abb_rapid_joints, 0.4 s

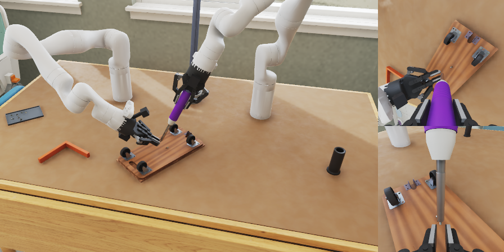R joints -30 76 -67 102 24 39 81, 436 -54 67, -26 72 -64, 94 35 0, 12. L joints -27 27 -73 117 22 32 125, 395 51 229, 16 -43 -89, 4 90 -43, 36. Camera 1430 303 868, -80 -18 -57, -22 98 0
T_ROB_R: MoveAbsJ [-30.0,76.0,-66.8,102.5,23.5,38.6,80.7], vmax, fine, tool0;
T_ROB_R: g_MoveTo 12.0;
T_ROB_L: MoveAbsJ [-26.9,26.7,-72.7,116.8,22.2,31.8,125.1], vmax, fine, tool0;
T_ROB_L: g_MoveTo 36.0;

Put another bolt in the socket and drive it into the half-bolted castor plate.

T_ROB_R: MoveAbsJ [-35.3,73.0,-70.1,102.5,21.5,44.5,81.8], vmax, fine, tool0;
T_ROB_L: MoveAbsJ [-18.3,21.6,-71.9,111.1,19.8,44.9,118.9], vmax, fine, tool0;
T_ROB_L: g_MoveTo 26.8;
